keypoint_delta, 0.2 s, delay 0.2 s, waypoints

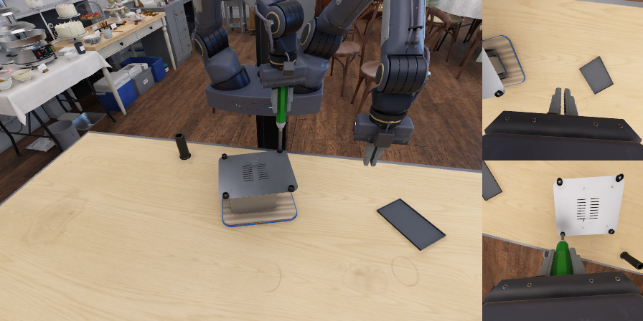R 84 365 630, 0 100 0, -99 0 -10, 27. L 291 446 473, 0 100 0, 97 0 -26, 5. Camera 657, -6 66 75, 100 8 0

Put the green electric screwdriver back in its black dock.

R460470521473500495527500501 L501499501502500499493500501
